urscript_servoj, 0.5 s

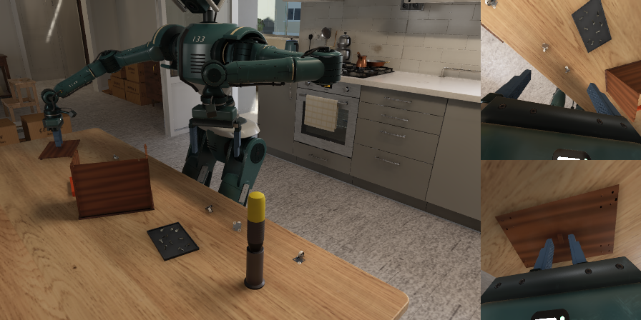R joints 65 62 -92 53 -85 64 -162, 458 -560 39, -1 0 -100, 47 88 -1, 30. L joints 102 92 -104 127 -92 88 -112, 316 381 230, -1 0 -100, 54 -84 0, 110. Torso joints 434. Base. Camera 895 1104 577, -63 -68 -38, -73 68 1
servoj([1.1291, 1.0791, -1.6020, 0.9222, -1.4780, 1.1143, -2.8219]) # right
rq_move(186) # right
servoj([1.7851, 1.5987, -1.8226, 2.2200, -1.5980, 1.5419, -1.9485]) # left
rq_move(0) # left
set_torso([0.434])
set_base([0.000, 0.000, 0.0000])

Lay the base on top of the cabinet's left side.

servoj([1.1091, 1.0618, -1.6003, 0.8957, -1.4701, 1.0956, -2.8337]) # right
